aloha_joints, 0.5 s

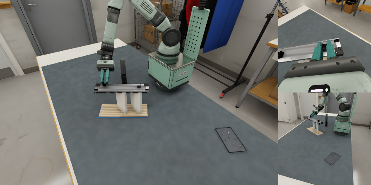R joints 34 43 17 121 -92 -48 -160, 485 -9 982, 48 73 -49, 84 -55 0, 18. Camera 703 676 1482, -42 -64 -65, -84 55 0
[0.599, 0.751, 0.291, 2.107, -1.613, -0.837, -2.786, 0.19]

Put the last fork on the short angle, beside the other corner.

[0.595, 0.763, 0.290, 2.103, -1.606, -0.832, -2.796, 0.00]
